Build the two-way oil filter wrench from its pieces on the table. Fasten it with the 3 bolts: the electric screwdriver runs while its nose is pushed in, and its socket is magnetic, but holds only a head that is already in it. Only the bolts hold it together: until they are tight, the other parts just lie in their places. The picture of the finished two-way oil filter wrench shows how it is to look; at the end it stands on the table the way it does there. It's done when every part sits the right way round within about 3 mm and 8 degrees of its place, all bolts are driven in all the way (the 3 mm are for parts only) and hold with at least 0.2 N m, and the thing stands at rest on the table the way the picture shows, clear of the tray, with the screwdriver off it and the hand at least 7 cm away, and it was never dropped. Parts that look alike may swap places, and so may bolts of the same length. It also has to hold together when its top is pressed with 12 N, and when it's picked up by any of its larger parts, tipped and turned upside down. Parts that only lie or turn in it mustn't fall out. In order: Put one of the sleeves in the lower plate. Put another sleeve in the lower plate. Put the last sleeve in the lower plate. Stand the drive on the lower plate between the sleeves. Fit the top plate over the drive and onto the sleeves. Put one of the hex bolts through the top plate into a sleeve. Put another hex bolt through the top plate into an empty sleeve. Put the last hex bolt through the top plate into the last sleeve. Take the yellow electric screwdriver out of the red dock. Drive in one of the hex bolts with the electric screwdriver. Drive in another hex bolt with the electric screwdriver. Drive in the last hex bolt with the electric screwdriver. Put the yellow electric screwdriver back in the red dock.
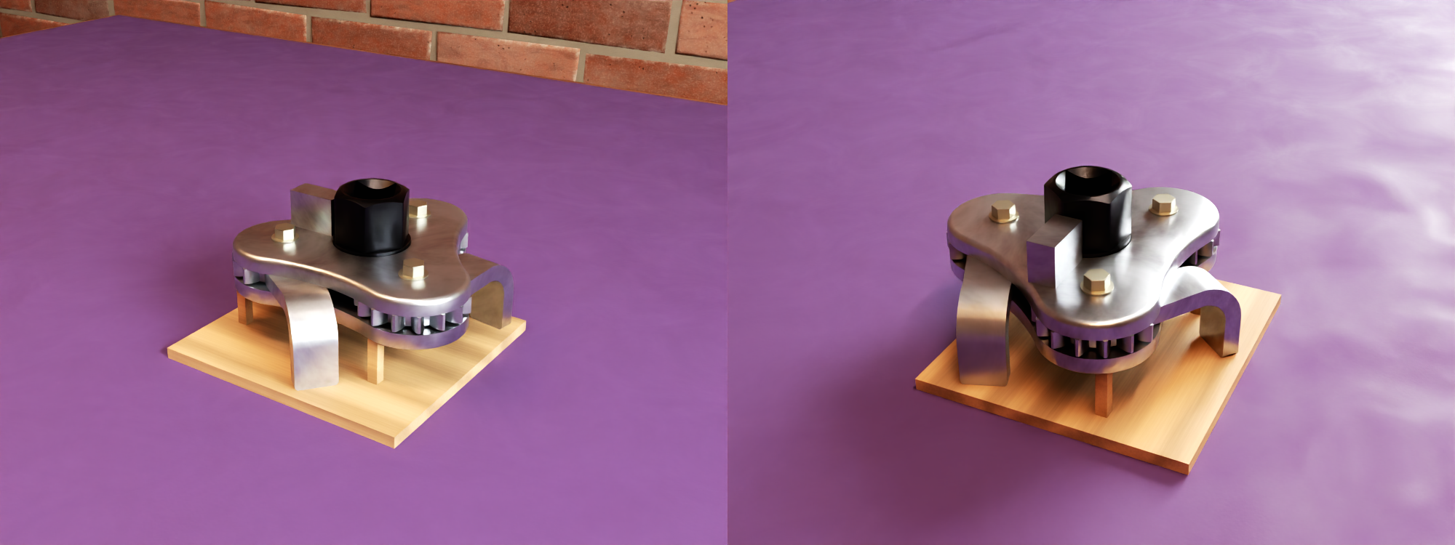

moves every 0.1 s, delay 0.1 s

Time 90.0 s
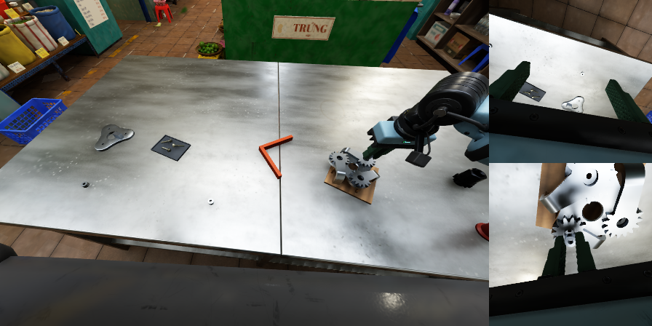C555 R592598326501598518400500504016e637545253 L402538274500600501400500504110e367496206

hold
R500500500
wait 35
R500504501
R500508503
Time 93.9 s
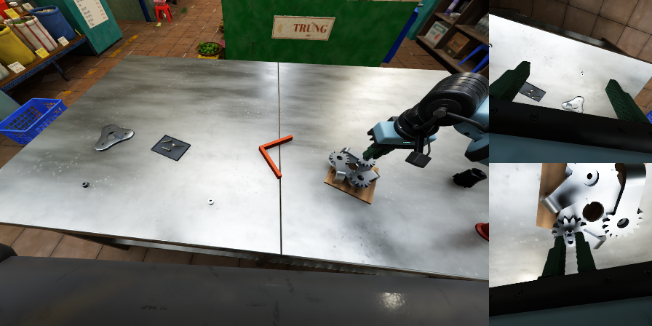C555 R592599326501598519400500504016e637546253 L402538274500600501400500504110e367496206

R500508503
R500506501
R500504499
R500502498
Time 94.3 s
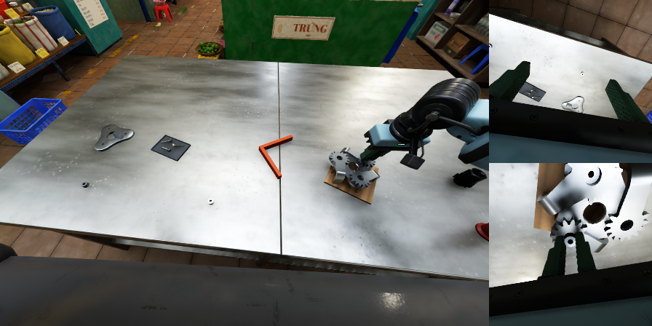C555 R592601327501598519400500504016e636547254 L402538274500600501400500504110e367496206

R500502498
R500502497498500500500
R500502498494500500500
R500501499490500500500
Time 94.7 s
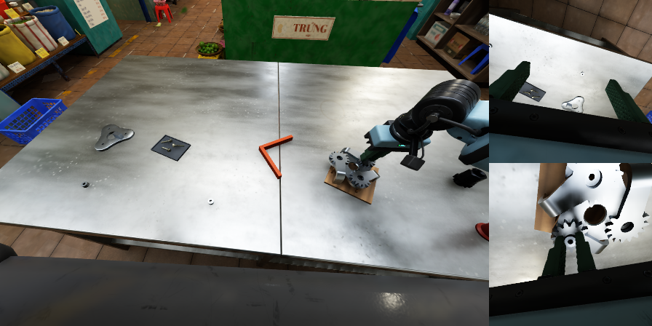C555 R592602327501598517400500504016e636547253 L402538274500600501400499504110e367496206

R500501499488500500500
R500501500489500501500
R500501500492500501500
R500501501497500500500
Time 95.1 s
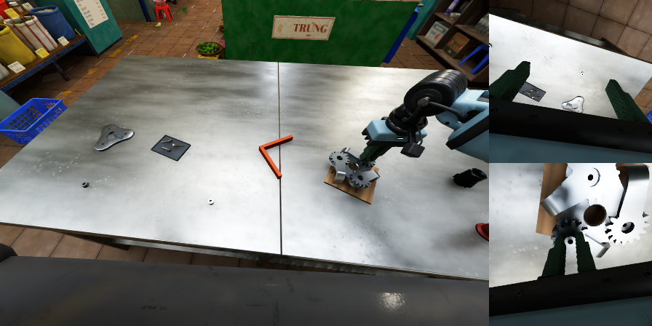C555 R592602327500600500400500504016e632547260 L402538274500600501400499504110e367496206

hold
hold
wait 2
Re497520500
hold
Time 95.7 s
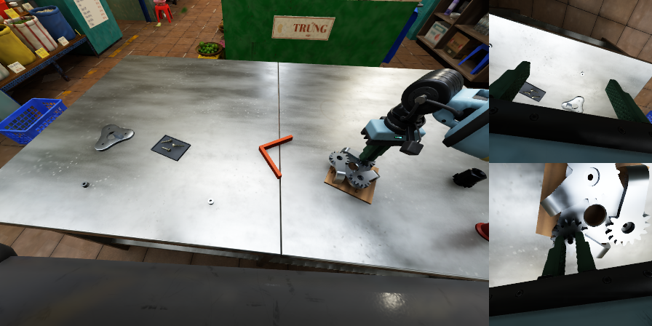C555 R592602327500600500400500504016e632550261 L402538274500600501400500504110e367496206

hold
hold
hold
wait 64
R500500500500500500514
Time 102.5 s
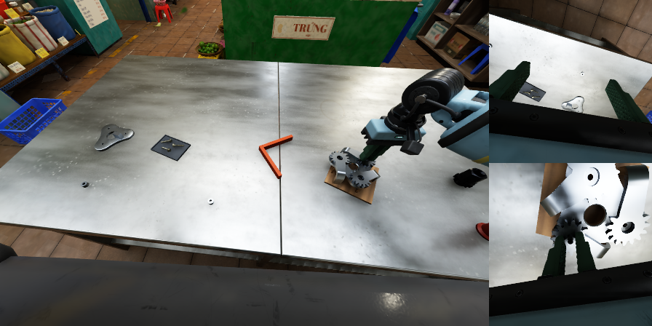C555 R592602327500600500400500504016e631552260 L402538274500600501400500504110e367496206

R500500500500500500508
hold
hold
hold
R500494500
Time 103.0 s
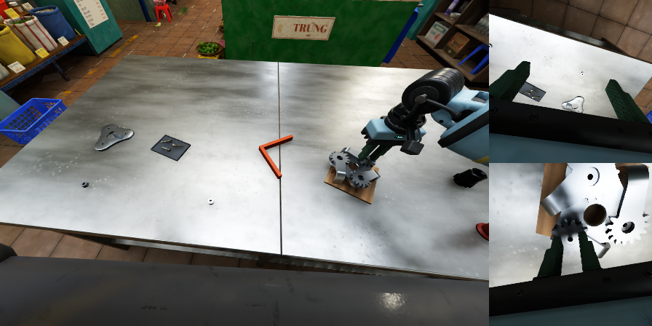C555 R592602327500600500400500504024e631552260 L402538274500600501400500504110e367496206

R500483500
R500470500
R499462500
R499458500
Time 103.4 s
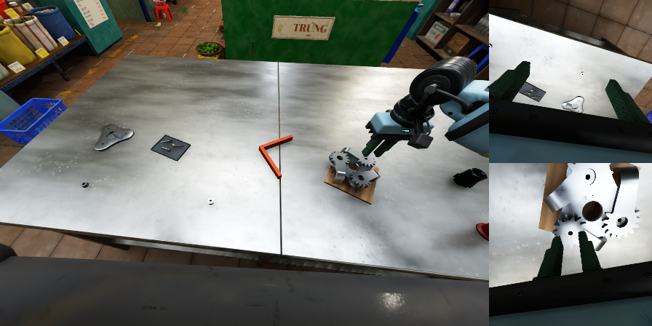C555 R593593327500600500400500504024e631548261 L402538274500600501400500504110e367496206

R500457500
R500462500e498482505
R500470500e499480503
R500481500
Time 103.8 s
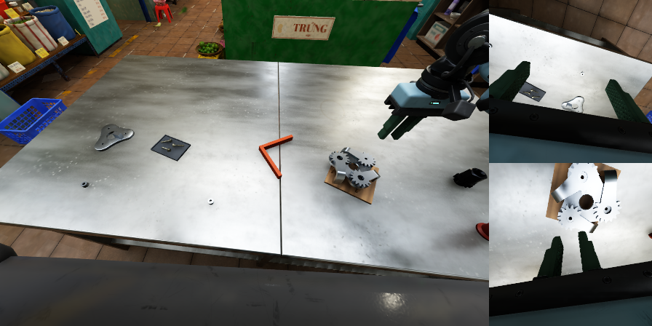C555 R592576327500600500400500504024e631540263 L402538274500600501400499504110e367496206

hold
hold
hold
hold
